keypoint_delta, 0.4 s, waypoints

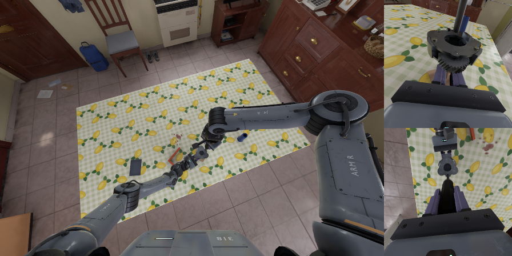R 92 696 173, 0 100 0, -63 0 78, 31. L 66 933 157, 79 28 55, 57 0 -82, 15. Base. Head 0 69. Camera 984, 0 93 36, 100 0 0

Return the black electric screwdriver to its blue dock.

R499478500482501525521501477 L500502499491501512507501487 B500500500 E499500
